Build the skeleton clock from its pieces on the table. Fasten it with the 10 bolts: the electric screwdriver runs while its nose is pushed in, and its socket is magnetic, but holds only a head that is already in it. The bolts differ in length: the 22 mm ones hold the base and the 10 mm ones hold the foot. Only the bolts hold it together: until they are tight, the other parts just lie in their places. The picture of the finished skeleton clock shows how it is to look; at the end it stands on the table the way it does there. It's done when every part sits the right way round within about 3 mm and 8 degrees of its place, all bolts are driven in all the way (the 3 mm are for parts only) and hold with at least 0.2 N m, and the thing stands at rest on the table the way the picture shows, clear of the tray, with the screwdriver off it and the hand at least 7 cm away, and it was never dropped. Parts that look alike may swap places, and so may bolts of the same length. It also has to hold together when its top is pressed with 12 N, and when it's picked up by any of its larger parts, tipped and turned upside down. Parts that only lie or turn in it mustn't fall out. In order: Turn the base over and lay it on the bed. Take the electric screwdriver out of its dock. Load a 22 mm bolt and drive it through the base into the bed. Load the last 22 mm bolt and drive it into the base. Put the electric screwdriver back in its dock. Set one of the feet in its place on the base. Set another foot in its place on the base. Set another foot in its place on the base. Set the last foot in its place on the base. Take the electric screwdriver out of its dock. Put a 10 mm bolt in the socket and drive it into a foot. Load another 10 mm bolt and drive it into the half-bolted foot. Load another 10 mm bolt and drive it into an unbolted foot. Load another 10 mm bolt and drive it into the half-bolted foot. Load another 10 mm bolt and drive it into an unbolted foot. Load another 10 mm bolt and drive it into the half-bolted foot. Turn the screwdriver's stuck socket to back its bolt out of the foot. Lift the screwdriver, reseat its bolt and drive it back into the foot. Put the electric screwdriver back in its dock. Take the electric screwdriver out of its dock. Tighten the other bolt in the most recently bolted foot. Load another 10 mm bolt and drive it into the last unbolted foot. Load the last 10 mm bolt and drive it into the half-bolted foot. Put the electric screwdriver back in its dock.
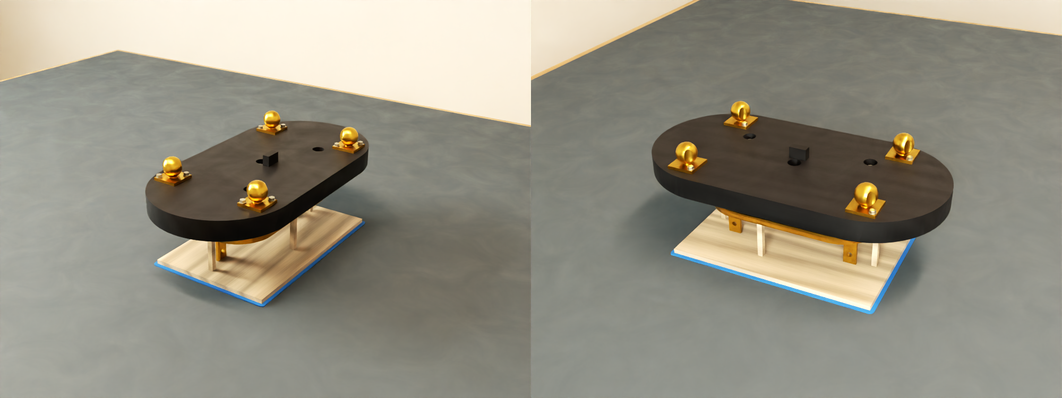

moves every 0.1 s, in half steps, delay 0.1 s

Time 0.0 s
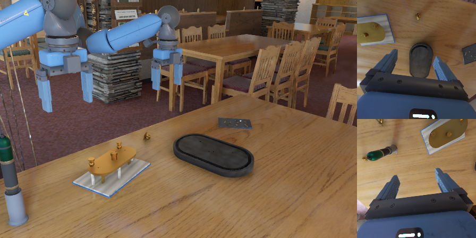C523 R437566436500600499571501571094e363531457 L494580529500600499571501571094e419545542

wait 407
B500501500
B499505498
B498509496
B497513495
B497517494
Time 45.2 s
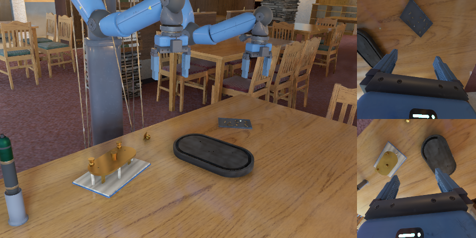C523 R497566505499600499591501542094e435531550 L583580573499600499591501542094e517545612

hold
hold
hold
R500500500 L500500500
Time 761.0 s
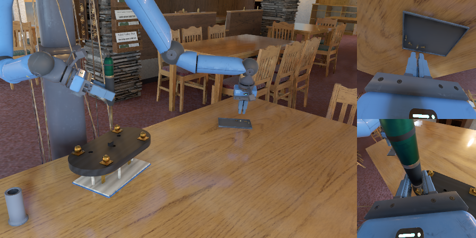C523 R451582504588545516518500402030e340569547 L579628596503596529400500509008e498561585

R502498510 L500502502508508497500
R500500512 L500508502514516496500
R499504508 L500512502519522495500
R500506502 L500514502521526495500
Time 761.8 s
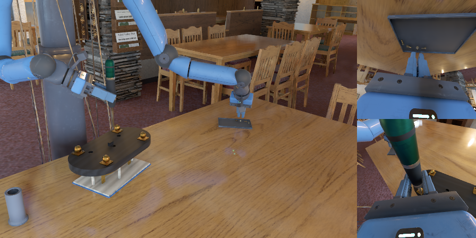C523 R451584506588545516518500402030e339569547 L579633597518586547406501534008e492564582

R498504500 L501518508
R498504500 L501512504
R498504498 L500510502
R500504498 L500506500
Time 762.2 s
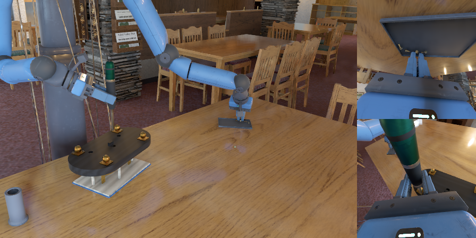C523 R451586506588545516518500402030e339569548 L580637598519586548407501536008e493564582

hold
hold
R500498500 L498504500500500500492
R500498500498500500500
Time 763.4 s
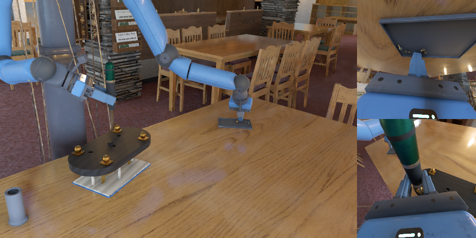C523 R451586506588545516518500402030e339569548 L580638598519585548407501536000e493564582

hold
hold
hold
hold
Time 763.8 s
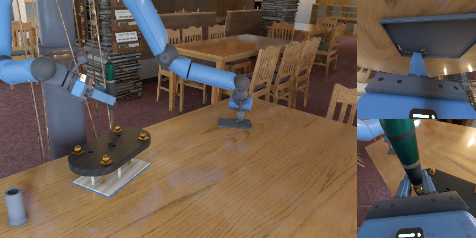C523 R451586506588545516518500402030e339569548 L580638598519585548407501536000e493564582

hold
hold
hold
hold
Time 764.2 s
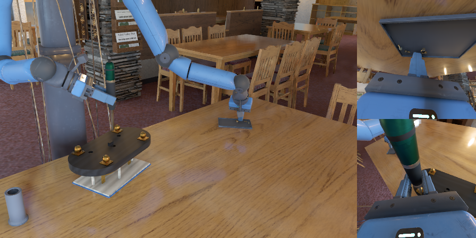C523 R451586506588545516518500402030e339569548 L580638598519585548407501536000e493564582

hold
hold
hold
hold
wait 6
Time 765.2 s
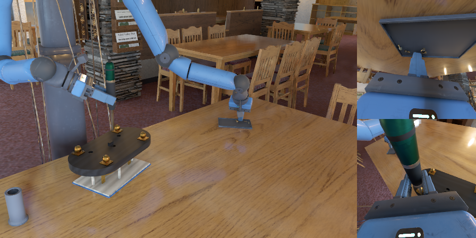C523 R451586506588545516518500402030e339569548 L580638598519585548407501536000e493564582

hold
hold
hold
hold
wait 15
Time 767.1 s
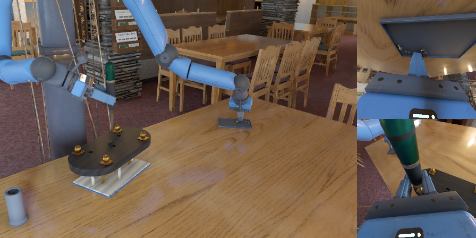C523 R451586506588545516518500402030e339569548 L580638598519585548407501536000e493564582

hold
hold
hold
hold
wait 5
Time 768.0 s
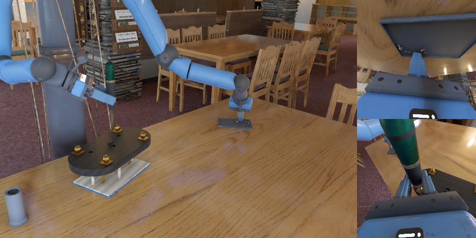C523 R451586506588545516518500402030e339569548 L580638598519585548407501536000e493564582

hold
hold
hold
hold
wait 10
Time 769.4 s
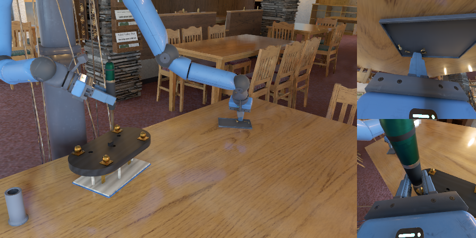C523 R451586506588545516518500402030e339569548 L580638598519585548407501536000e493564582

hold
hold
R500500500
R500506500
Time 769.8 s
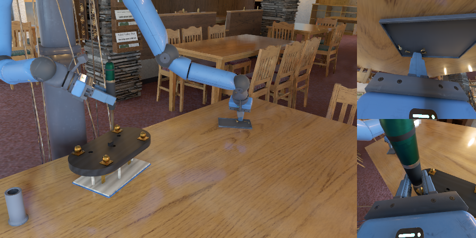C523 R451586506588545516518500402030e339569548 L580638598519585548407501536000e493564582

R500510500
R500512498
R500514498
L502500500
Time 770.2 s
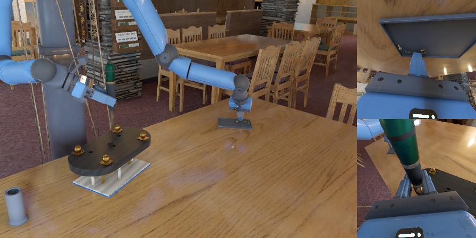C523 R451587506588545516518500402030e339569548 L579638598519585548407501536000e493564582

R500510498
hold
R500512498
hold
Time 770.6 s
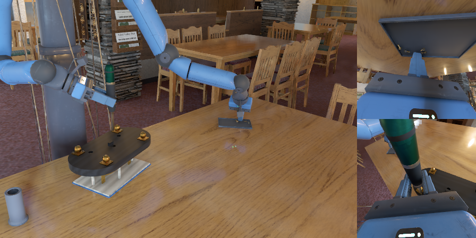C523 R451588506588544516518500402030e339569548 L580638599519585548407501536000e493564582

R502514498
R502514498
hold
hold
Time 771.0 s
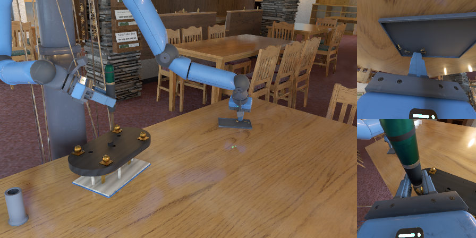C523 R451588506588544516518500402030e339569548 L580638599519585548407501536000e493564582

hold
hold
hold
R502514500
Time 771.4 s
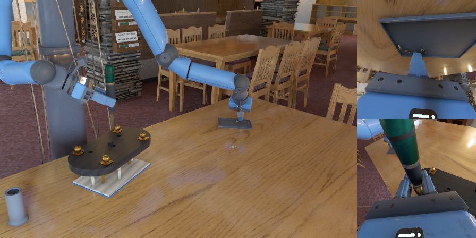C523 R451588506588544516518500402030e339569548 L580638599519585548407501536000e493564582

hold
hold
hold
hold
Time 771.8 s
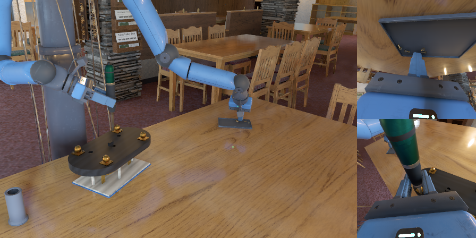C523 R451588506588544516518500402030e338569548 L580638599520585548407501536000e493564582

hold
hold
hold
hold
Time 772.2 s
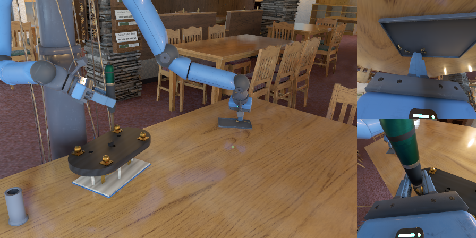C523 R451588506588544516518500402030e338569548 L580638599519585548407501536000e493564582

hold
R500514498
hold
hold
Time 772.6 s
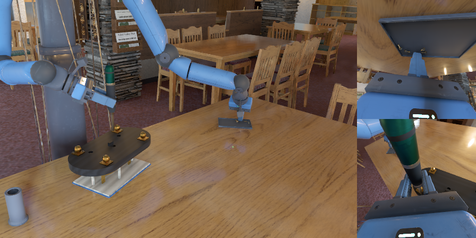C523 R451588506588544516518500402030e339569548 L580638599519585548407501536000e493564582

hold
hold
hold
hold
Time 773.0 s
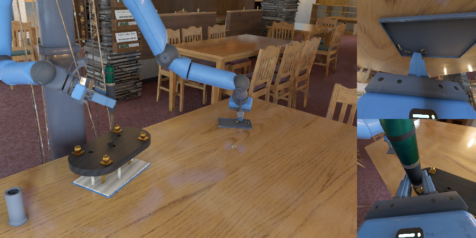C523 R451589506588544516518500402030e339569548 L580638599519585548407501536000e493564582

R502514500
hold
hold
hold
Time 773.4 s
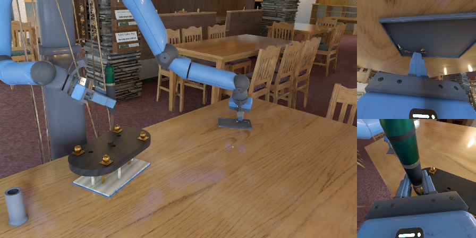C523 R451589506588544516518500402030e338569548 L580637599520585548407501536000e493564582

hold
R500514498
hold
hold
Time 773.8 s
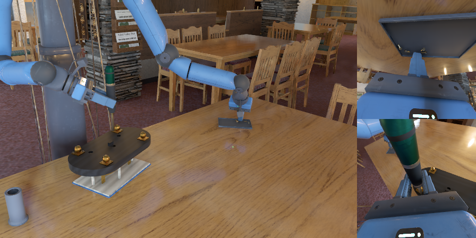C523 R451589506588544516518500402030e338569548 L580638599519585548407501536000e493564582

R502516500
hold
hold
hold
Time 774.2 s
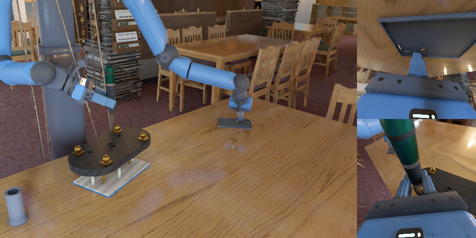C523 R451589506588544516518500402030e338569548 L580638599519585548407501536000e493564582

R502514498
hold
hold
hold
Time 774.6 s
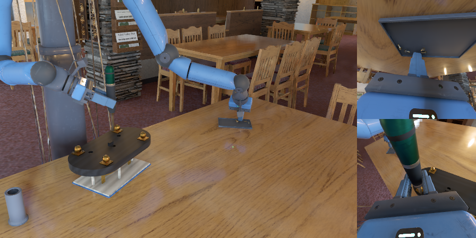C523 R451589506588544516518500402030e339569548 L580638599519585548407501536000e493564582

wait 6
L499494496
L499482494498500500500
L501478494490500503514
L501482496479500509506
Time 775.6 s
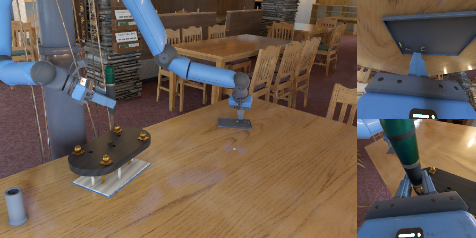C523 R451589506588544516518500402030e339569548 L579635598519586547407501536000e492564582

L504484497470500515508
L504480499460500518500
L504474499454500517500
L504472499456500517500
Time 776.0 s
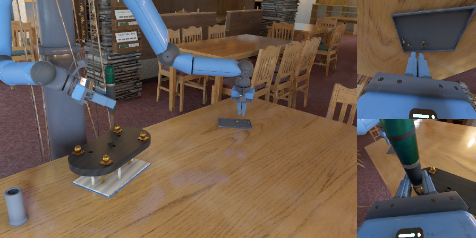C523 R451589506588544516518500402030e339569548 L580630598510597523407501536006e494563586

L504476499466500515504
L502486500477500510500
L500494498487500506500
L500498498494500503500
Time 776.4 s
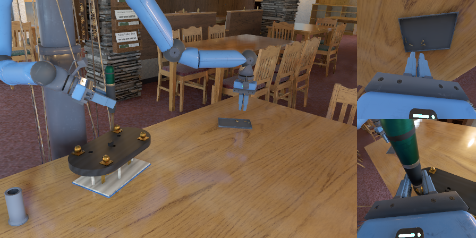C523 R451589506588544516518500402030e339569548 L580626598501600500407501536010e500560592

hold
hold
hold
hold
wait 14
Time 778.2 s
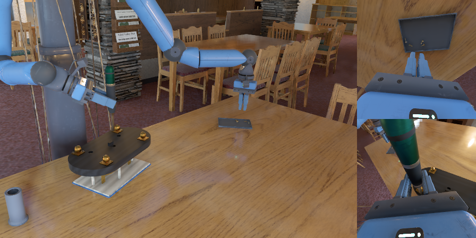C523 R451589506588544516518500402030e339569548 L580626598500600499407501536010e500560593

hold
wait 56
L502500498500502500500
L500500498502510498500
L497498496501518496503
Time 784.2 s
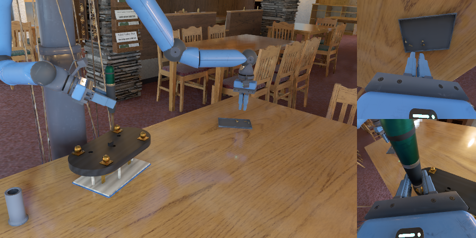C523 R451589506588544516518500402030e339569548 L580626598500600499407501537010e500560593

L495498493503530491503
L494496489504540489503
L490496487506550487503
L490496489506556485495
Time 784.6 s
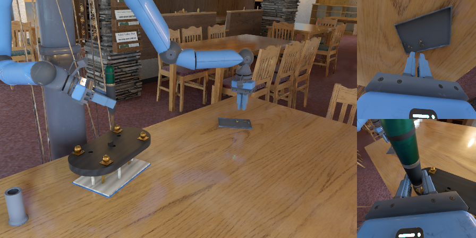C523 R451589506588544516518500402030e339569548 L579625596506600500417505556013e495563592

L490496489508558485500
L490496489512558484500
L492496489514558486500
L494496489514556486500
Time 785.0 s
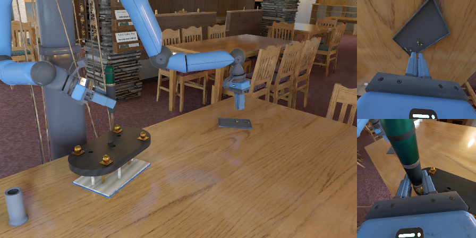C523 R451589506588544516518500402030e339569548 L576624594519598501450509586006e485568591

L496498488512548488500
L497506490511538490500
L503516495507524493504
L508522497504514497504
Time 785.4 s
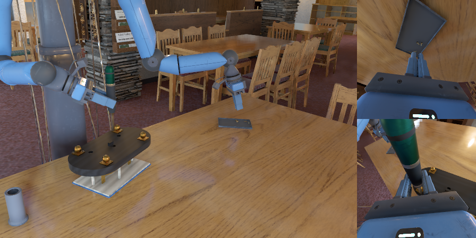C523 R451589506588544516518500402030e339569548 L575623592529596502485503599006e478570590

L506516497502506500504
L502506498500500500504
L500502500500500500500
L500500500500500500497
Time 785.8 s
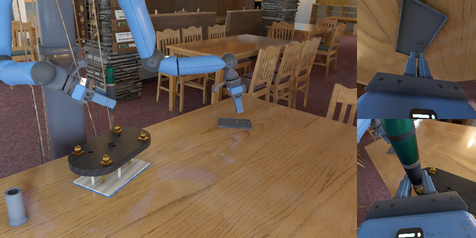C523 R451589506588544516518500402030e339569548 L576626592531595501491501600010e478570590

hold
hold
hold
hold
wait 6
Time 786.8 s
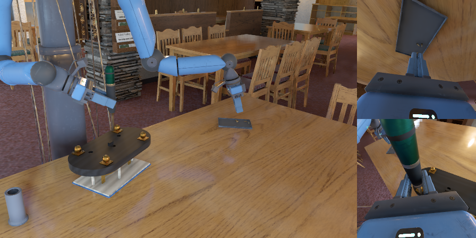C523 R451589506588544516518500402030e339569548 L576626592531595501491501600004e478570590

hold
hold
hold
hold
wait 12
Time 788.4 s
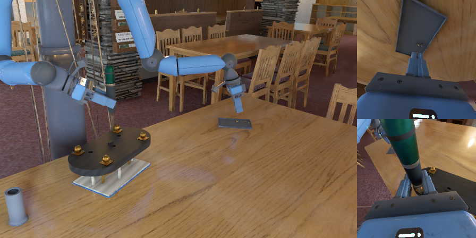C523 R451589506588544516518500402030e339569548 L576626592531595501491501600004e478570590

hold
hold
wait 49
L502506498500500500495
L508520499
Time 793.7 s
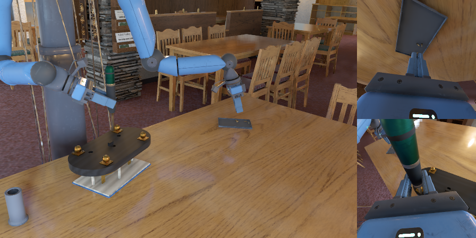C523 R451589506588544516518500402030e339569548 L576626592531595501491501600004e478570590

L512534500
L512538500
L512534500
L508524499
